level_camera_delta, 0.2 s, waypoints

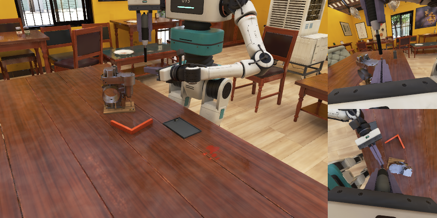R -82 212 1131, 0 100 -1, -98 0 -22, 30. L -74 351 1124, -73 13 67, 67 -1 74, 3. Base. Camera 553, 0 44 90, 100 -1 0

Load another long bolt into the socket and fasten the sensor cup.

R500500500500493500470 L500500500500500500497 B500500500
